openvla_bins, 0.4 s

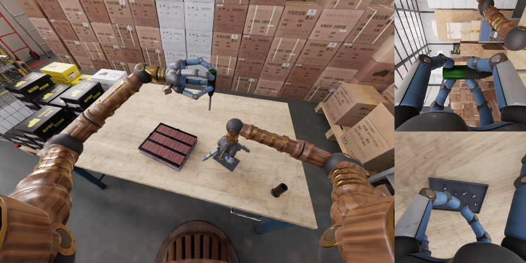R 180 156 897, 0 63 77, -21 -76 62, 9, tips 0 -15 163, 146 0 158, 0 14 163, -146 0 157. L 53 -208 573, 98 14 -11, -12 99 9, 44, tips 0 34 177, 32 1 178, -2 -30 177, -31 0 178. Base. Head 0 50. Camera 835, 0 -64 -77

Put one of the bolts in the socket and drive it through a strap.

118 143 144 127 131 132 12 128 128 128 128 128 128 128 128 128 128 128 128 128 128 128 128 128 128 38 128 128 128 128 128 128 128 128 128 128 128 128 128 128 128 128 128
